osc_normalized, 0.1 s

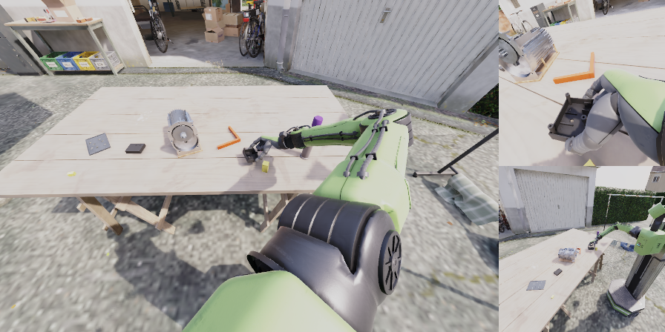R 447 -474 52, 31 68 -67, 88 -47 -8, 49, tips 15 6 124, 15 94 126, 6 44 64, -10 43 56. Base. Head -48 50. Camera 102 -58 605, 43 -48 -77, -74 -67 0

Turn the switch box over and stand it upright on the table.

[-0.003, 0.002, -0.014, -0.009, 0.011, -0.014, 0.29, 0.000, 0.000, 0.000, 0.000, 0.000, 0.000, 0.000, 0.000, 0.000, 0.000, 0.000, 0.000, 0.000, 0.000, 0.000, 0.000, 0.000]
